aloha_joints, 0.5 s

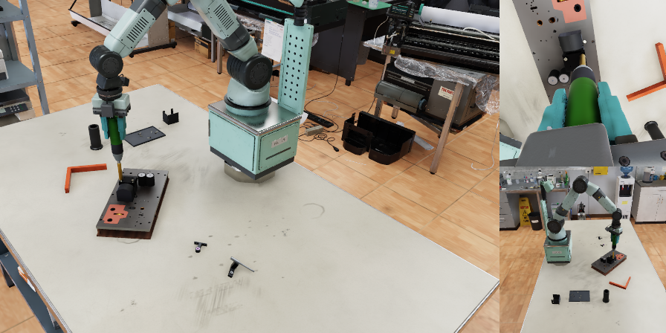R joints 9 29 0 106 -1 45 -54, 460 -105 255, 0 -1 -100, 71 -70 0, 34. Camera 1001 1020 933, -59 -60 -54, -74 68 5
[0.164, 0.510, 0.005, 1.847, -0.012, 0.787, -0.946, 0.37]

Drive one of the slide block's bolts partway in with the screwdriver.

[0.165, 0.514, 0.006, 1.856, -0.010, 0.770, -0.947, 0.00]
